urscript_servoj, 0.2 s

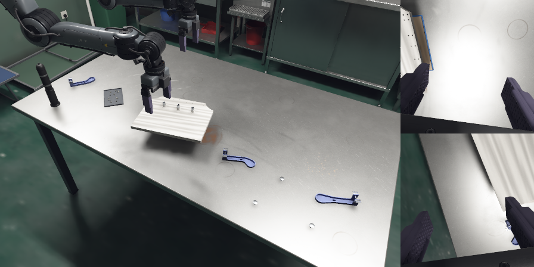R joints 23 -8 -18 67 2 -91 18, 537 -66 285, 0 0 -100, 0 100 0, 94. L joints -3 -1 16 103 0 -100 -17, 397 352 295, 0 0 -100, 0 100 0, 94. Torso joints 732. Base. Camera 1090 -701 900, -38 63 -68, 85 52 1
servoj([0.4034, -0.1421, -0.3225, 1.1634, 0.0336, -1.5897, 0.3177]) # right
rq_move(0) # right
servoj([-0.0531, -0.0142, 0.2839, 1.7953, 0.0076, -1.7402, -0.2919]) # left
rq_move(0) # left
set_torso([0.732])
set_base([0.000, 0.000, 0.0000])

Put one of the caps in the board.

servoj([0.4066, -0.1424, -0.3216, 1.1604, 0.0334, -1.5892, 0.3173]) # right
servoj([-0.0503, -0.0136, 0.2831, 1.7935, 0.0078, -1.7405, -0.2912]) # left
set_base([0.019, -0.002, 0.0000])
